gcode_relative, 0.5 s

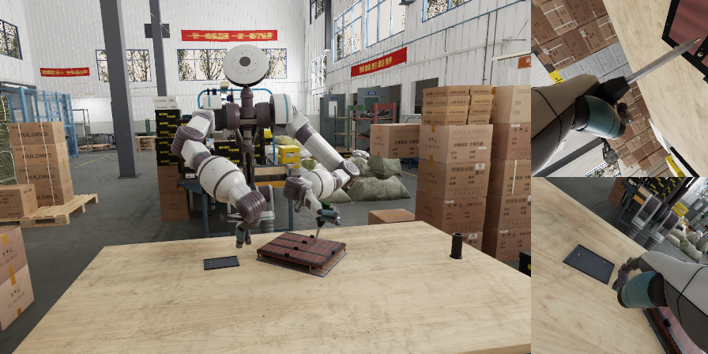R 674 -86 99, 0 0 -100, -100 0 0, 0, tips 44 95 117, 40 136 149, 8 50 80. L 687 307 221, 31 93 -22, -93 34 14, 0, tips 47 -77 128, 29 -51 81, 8 -50 80. Base. Camera 1887 -155 630, -97 13 -19, 14 99 -3

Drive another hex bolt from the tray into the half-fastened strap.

T1 G91 G1 X0.1 Y-0.4 Z-0.3
T2 G91 G1 X-1.1 Y1.8 Z-24.2 A-0.2 B-0.5 C0.1 S0.0
T2 M100 (middle) -1.3 0.7 0.4
